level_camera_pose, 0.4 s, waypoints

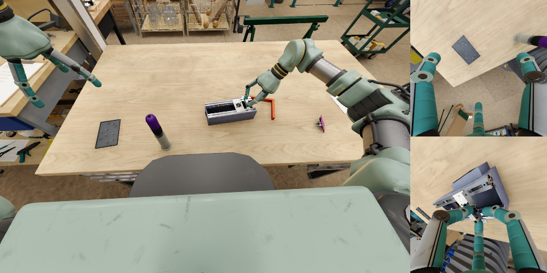R 207 476 456, -46 88 -9, 59 23 -77, 22, tips 0 -20 147, 14 8 145, -18 11 146. L -391 264 320, 0 100 0, 100 0 5, 142, tips 0 82 147, 71 -41 147, -71 -41 147. Base. Camera 569, 0 87 49, 100 0 0
R552619364454588491559523423022t500500500i500500500m500500500 L402566330500600500600500505142t500500500i500500500m500500500 B500500500

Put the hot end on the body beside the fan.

R552623364452588491559524423018t500502499m502497499
